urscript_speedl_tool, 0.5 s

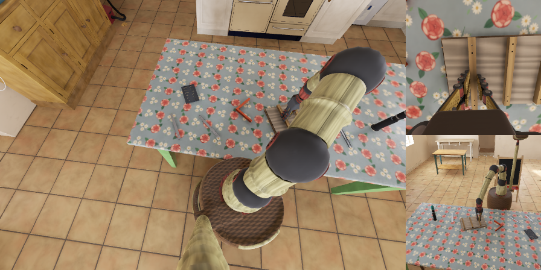R 512 847 498, 1 100 1, 97 -1 23, 16. Base. Camera 1658, 0 91 40, 100 0 0

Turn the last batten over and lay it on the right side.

speedl(in_tool([-0.001, -0.002, 0.006, 0.02, 0.00, 0.00]), a=5)
rq_move(255)
set_base([0.000, 0.000, 0.000])
